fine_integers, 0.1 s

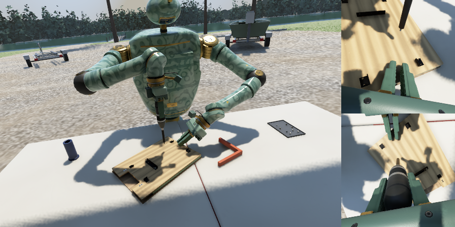R 443 -89 211, 0 0 -100, 98 18 0, 35. L 430 -13 41, 3 -79 -61, -100 -4 0, 10. Base. Camera 1126 -124 534, -89 10 -44, 16 98 -9
44265,-8867,21089,-20114,-24102,26,3500,43008,-1333,4058,17097,-16403,8436,974,0,0,0

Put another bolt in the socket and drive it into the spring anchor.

46870,-12457,20848,-20161,-24135,20,40,43169,-1365,3322,17174,-16496,8391,987,9,16,-1
